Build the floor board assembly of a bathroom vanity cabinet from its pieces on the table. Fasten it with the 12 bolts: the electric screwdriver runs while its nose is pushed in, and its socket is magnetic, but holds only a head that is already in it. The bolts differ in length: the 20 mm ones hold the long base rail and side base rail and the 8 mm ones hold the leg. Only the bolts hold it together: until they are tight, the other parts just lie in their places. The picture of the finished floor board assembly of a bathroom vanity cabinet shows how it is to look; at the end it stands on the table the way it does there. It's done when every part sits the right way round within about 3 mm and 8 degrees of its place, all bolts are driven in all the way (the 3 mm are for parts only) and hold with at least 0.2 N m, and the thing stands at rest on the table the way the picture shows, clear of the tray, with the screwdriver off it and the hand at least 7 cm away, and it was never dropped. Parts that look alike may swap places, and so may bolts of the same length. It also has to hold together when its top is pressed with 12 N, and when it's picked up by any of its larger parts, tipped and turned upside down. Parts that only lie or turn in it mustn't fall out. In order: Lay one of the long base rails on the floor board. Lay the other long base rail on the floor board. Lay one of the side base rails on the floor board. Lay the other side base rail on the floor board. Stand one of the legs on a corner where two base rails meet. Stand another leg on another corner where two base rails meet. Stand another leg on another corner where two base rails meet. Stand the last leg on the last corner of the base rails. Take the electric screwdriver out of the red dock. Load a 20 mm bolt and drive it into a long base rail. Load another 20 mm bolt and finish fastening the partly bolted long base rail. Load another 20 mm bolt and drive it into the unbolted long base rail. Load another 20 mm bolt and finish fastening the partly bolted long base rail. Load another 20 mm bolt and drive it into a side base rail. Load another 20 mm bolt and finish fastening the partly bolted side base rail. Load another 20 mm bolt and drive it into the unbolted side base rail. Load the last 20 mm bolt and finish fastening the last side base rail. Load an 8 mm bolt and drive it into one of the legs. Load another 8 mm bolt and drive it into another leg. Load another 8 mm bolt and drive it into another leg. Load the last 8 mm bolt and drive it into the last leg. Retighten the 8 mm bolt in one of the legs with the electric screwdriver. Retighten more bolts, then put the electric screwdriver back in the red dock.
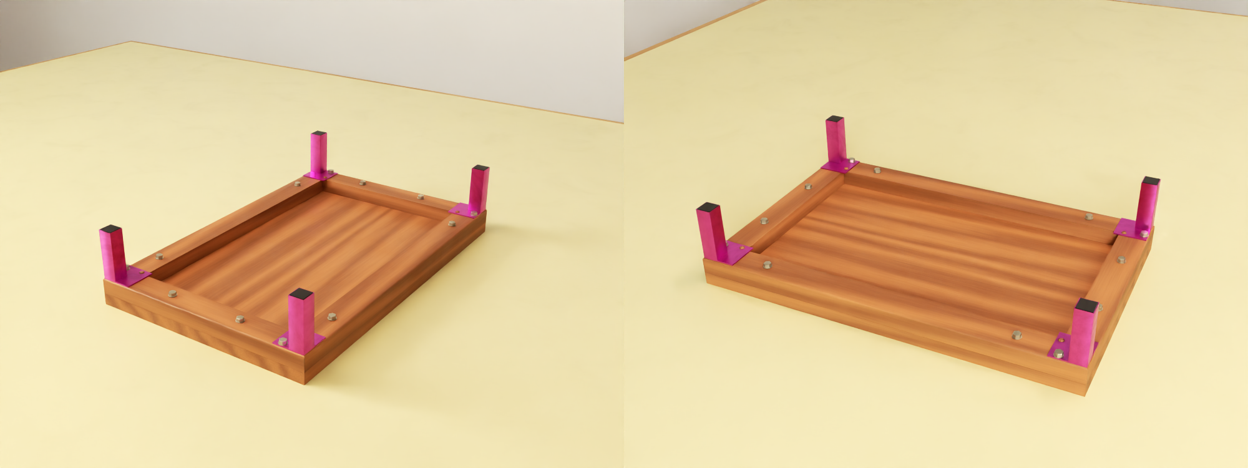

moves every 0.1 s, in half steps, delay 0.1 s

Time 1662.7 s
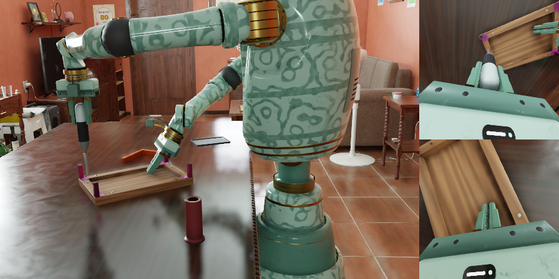C514 R444616591445582483470500595004e516546656 L400566565501600504600499492032e447504509

hold
hold
hold
hold
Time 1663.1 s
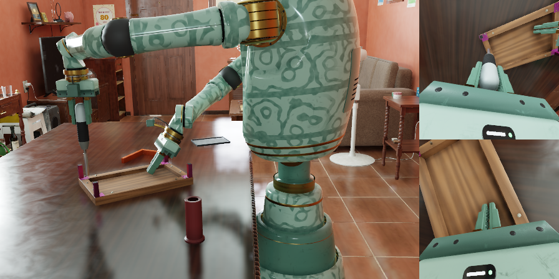C514 R444616591445582483470500595004e516546656 L400566565501600504600499492032e447504509

hold
hold
hold
hold
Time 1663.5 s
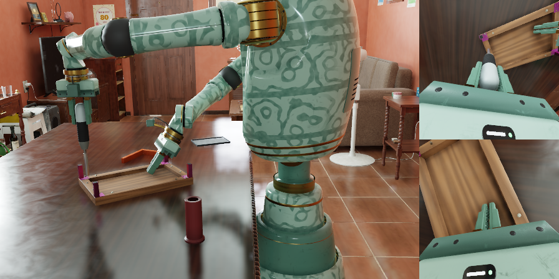C514 R444616591445582483470500595004e516546656 L400566565501600504600499492032e447504509

hold
hold
hold
hold
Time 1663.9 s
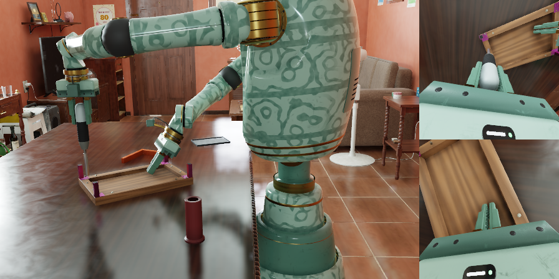C514 R444616591445582483470500595004e516546656 L400566565501600504600499492032e447504509

hold
hold
hold
hold
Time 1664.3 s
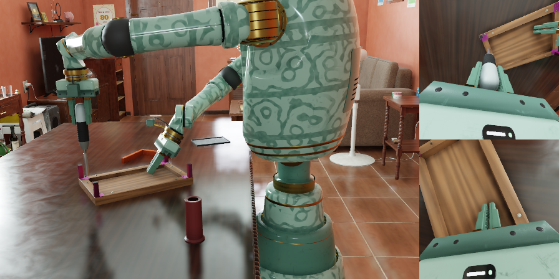C514 R444616591445582483470500595004e516546656 L400566565501600504600499492032e447504509

hold
hold
hold
hold
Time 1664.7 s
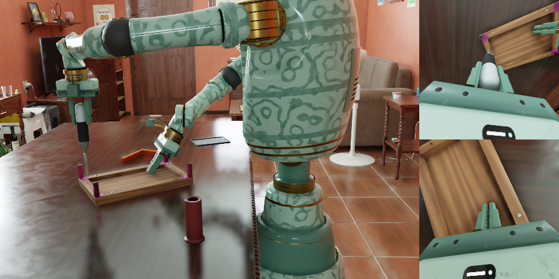C514 R444616591445582483470500595004e516546656 L400566565501600504600499492032e447504509

hold
hold
hold
hold
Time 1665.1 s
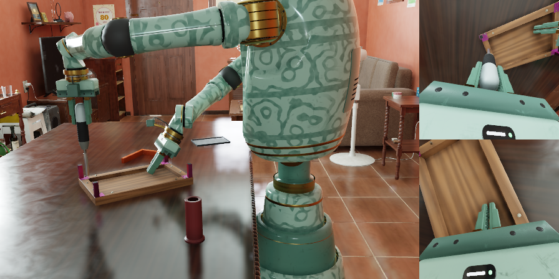C514 R444616591445582483470500595004e516546656 L400566565501600504600499492032e447504509

hold
hold
hold
hold
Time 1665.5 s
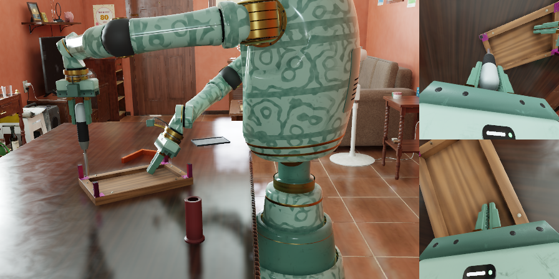C514 R444616591445582483470500595004e516546656 L400566565501600504600499492032e447504509

hold
hold
hold
hold
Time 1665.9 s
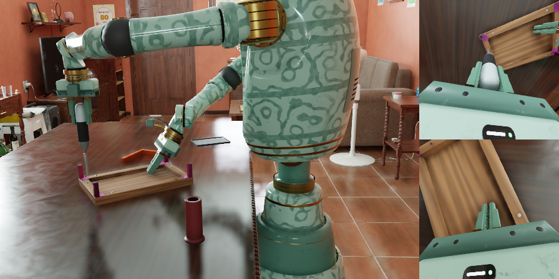C514 R444616591445582483470500595004e516546656 L400566565501600504600499492032e447504509

hold
hold
hold
hold
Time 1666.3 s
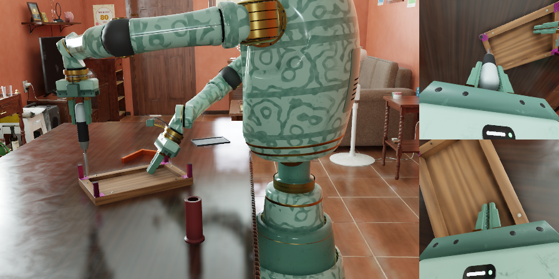C514 R444616591445582483470500595004e516546656 L400566565501600504600499492032e447504509

hold
hold
hold
hold
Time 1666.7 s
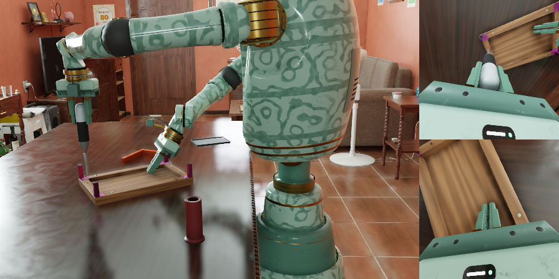C514 R444616591445582483470500595004e516546656 L400566565501600504600499492032e447504509

hold
hold
hold
hold
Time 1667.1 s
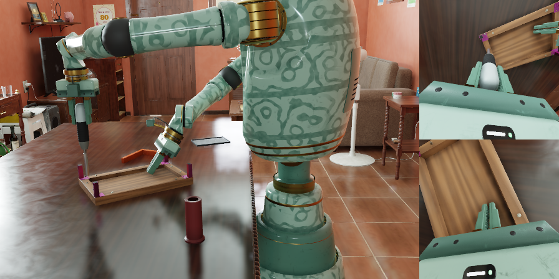C514 R444616591445582483470500595004e516546656 L400566565501600504600499492032e447504509

hold
hold
hold
hold
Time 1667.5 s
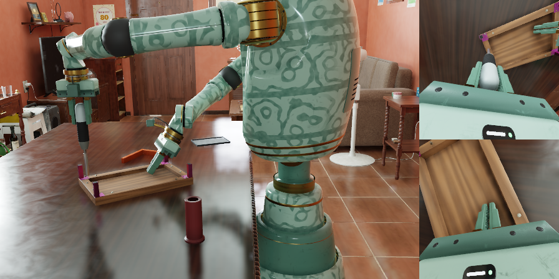C514 R444616591445582483470500595004e516546656 L400566565501600504600499492032e447504509

hold
hold
hold
hold
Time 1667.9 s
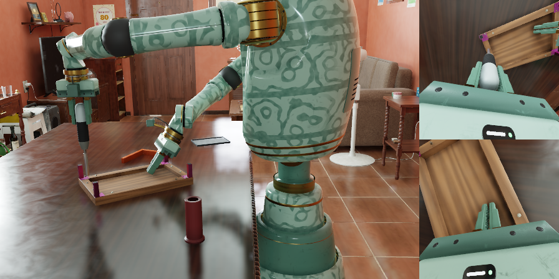C514 R444616591445582483470500595004e516546656 L400566565501600504600499492032e447504509

hold
hold
hold
hold
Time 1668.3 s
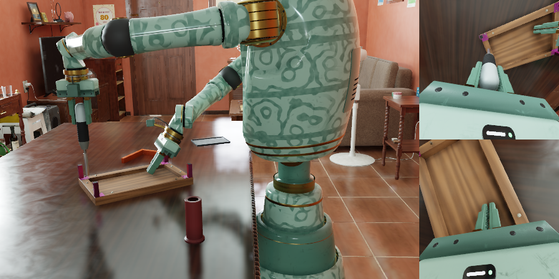C514 R444616591445582483470500595004e516546656 L400566565501600504600499492032e447504509

hold
hold
hold
hold
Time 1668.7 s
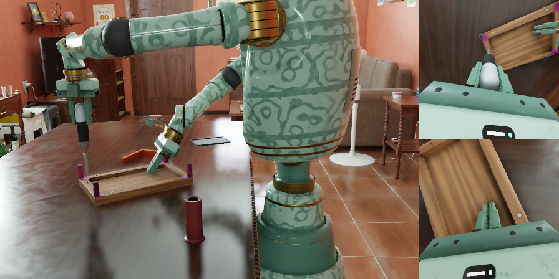C514 R444616591445582483470500595004e516546656 L400566565501600504600499492032e447504509

hold
hold
hold
hold
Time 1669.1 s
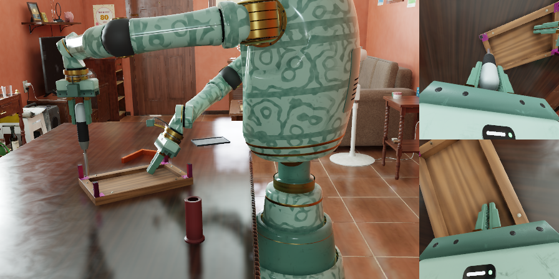C514 R444616591445582483470500595004e516546656 L400566565501600504600499492032e447504509

hold
hold
hold
hold
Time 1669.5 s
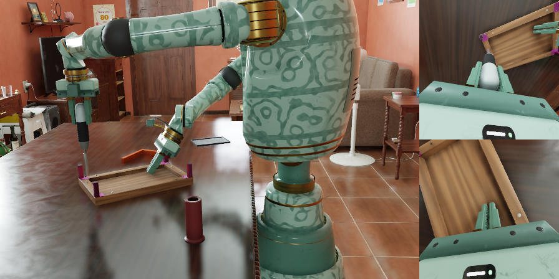C514 R444616591445582483470500595004e516546656 L400566565501600504600499492032e447504509

hold
hold
hold
hold
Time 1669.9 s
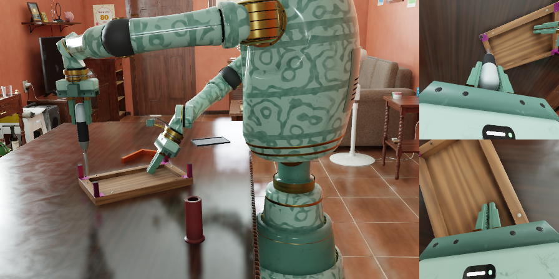C514 R444616591445582483470500595004e516546656 L400566565501600504600499492032e447504509

hold
hold
hold
hold
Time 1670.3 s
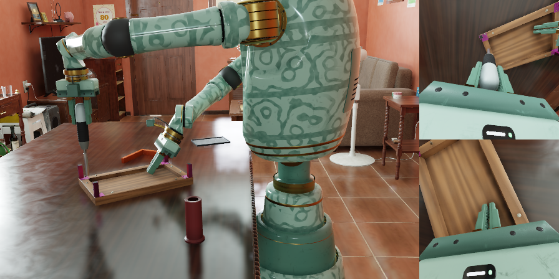C514 R444616591445582483470500595004e516546656 L400566565501600504600499492032e447504509

hold
hold
hold
hold
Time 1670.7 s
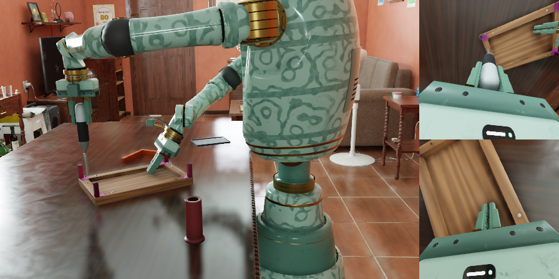C514 R444616591445582483470500595004e516546656 L400566565501600504600499492032e447504509

hold
hold
hold
hold
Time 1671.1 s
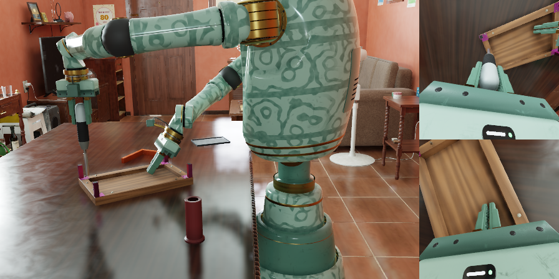C514 R444616591445582483470500595004e516546656 L400566565501600504600499492032e447504509

hold
hold
hold
hold
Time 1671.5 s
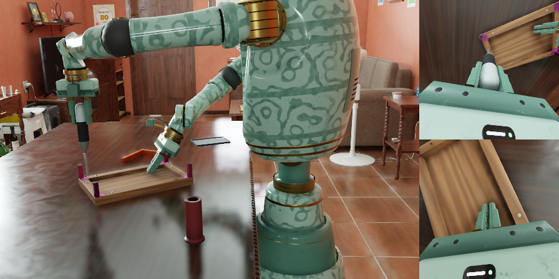C514 R444616591445582483470500595004e516546656 L400566565501600504600499492032e447504509

hold
hold
hold
hold
